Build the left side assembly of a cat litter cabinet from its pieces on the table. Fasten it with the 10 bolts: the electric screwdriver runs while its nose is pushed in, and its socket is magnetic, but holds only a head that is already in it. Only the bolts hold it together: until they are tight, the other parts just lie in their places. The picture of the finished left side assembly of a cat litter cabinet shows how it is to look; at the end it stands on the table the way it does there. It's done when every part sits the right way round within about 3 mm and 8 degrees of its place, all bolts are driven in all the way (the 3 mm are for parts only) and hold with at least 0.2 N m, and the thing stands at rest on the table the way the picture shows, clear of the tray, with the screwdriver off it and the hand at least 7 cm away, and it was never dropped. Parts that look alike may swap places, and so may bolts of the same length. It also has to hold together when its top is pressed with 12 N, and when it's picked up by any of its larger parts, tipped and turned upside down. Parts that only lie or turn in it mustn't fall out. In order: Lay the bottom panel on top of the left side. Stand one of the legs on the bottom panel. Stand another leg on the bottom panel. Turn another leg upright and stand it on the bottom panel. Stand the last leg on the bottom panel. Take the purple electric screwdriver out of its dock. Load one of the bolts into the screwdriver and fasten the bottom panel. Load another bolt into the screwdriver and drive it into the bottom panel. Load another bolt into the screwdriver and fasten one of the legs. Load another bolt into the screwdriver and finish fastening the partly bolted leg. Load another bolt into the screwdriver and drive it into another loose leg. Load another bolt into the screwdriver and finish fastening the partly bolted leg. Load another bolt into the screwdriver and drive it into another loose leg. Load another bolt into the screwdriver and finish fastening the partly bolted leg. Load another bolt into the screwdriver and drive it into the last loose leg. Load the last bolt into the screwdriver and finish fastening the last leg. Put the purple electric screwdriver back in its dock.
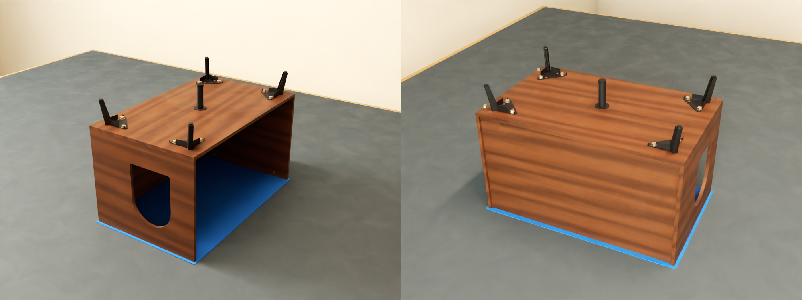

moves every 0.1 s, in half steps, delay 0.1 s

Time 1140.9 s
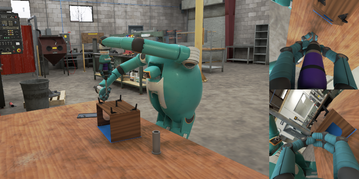C512 R447594667537500407443579477000t500496628i512504630m488504630e465564777 L445560668498600503434501425021t500519644i512481646m488483646e504508619

L500498500500554500500
L500498500500554500500
L500498500500554500500
L501498502500554500500
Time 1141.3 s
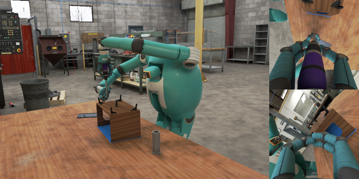C512 R447594667537500407443579477000t500496628i512503630m488504630e465564777 L445560668500600504410502456021t500519644i512481646m488483646e504509620

L502498503500556500500
L499498503500556500500
L498498501500554500500
L500498500500554500500
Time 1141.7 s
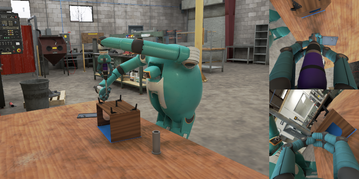C512 R447594667537500407443579477000t500496628i512503630m488504630e465564777 L445560668502600504400502496021t500519644i512481646m488483646e504510621

L502498499500554500500
L502500499500554500500
L501500502500556500500
L501498502500554500500
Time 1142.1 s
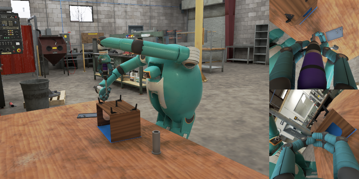C512 R447594667537500407443579477000t500496628i512503630m488504630e465564777 L445560668503600503407502536021t500519644i512481646m488483646e503511622

L501498502500536500500
hold
hold
L500496500
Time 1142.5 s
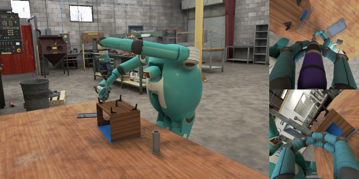C512 R447594667537500407443579477000t500496628i512503630m488504630e465564777 L445560668504600502416502555021t500519644i512481646m488483646e503511624

hold
L500494500
hold
hold
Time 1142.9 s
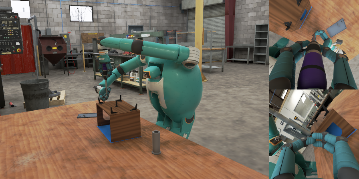C512 R447594667537500407443579477000t500496628i512503630m488504630e465564777 L445559668504600502416502555021t500519644i512481646m488483646e503511624

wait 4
L500498500500502500500
hold
hold
hold
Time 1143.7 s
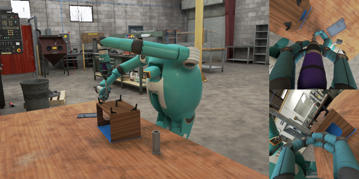C512 R447594667537500407443579477000t500496628i512503630m488504630e465564777 L445559668504600502417502555021t500519644i512481646m488483646e503511624

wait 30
L500500500500498500500
L500502500
L500502500500492500500
L500500500501474502500
L499498498501456502500
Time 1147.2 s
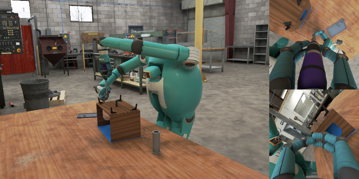C512 R447594667537500407443579477000t500496628i512503630m488504630e465564777 L445560668504600502415502553021t500519644i512481646m488483646e503511624

L499498498500446500500
L500500500500444500500
L500500500500446500500
L501498497500446500500
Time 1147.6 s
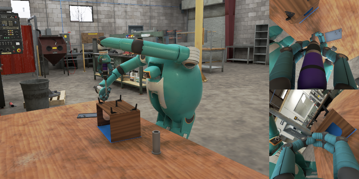C512 R447594667537500407443579477000t500496628i512503630m488504630e465564777 L445560668502600504402501519021t500519644i512481646m488483646e503511622

L502498499500446500500
L500498500500446500500
L498498501500446500500
L498498501500444500500
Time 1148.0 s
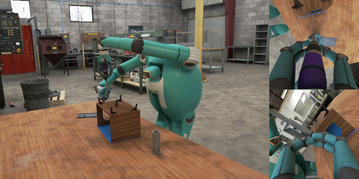C512 R447594667537500407443579477000t500496628i512503630m488504630e465564777 L445560668500600504402501479021t500519644i512481646m488483646e504510620

L499498498500446500500
L501500497500446500500
L502500496500446500500
L502498499500446500500e499502491
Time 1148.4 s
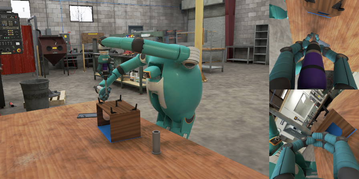C512 R447594667537500407443579477000t500496628i512503630m488504630e465564777 L445560668499600504419501442021t500519644i512481646m488483646e504509620

L500498500500446500500
L500500500502444499500
L500496500500444500500
L502500499500452500500
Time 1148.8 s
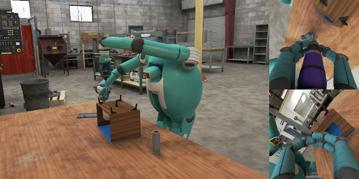C512 R447594667537500407443579477000t500496628i512503630m488504630e465564777 L445560668498600503449501414021t500519644i512481646m488483646e504509619

L500500500500474500500
Rm500497499 L500500500500492500500
hold
L500498500
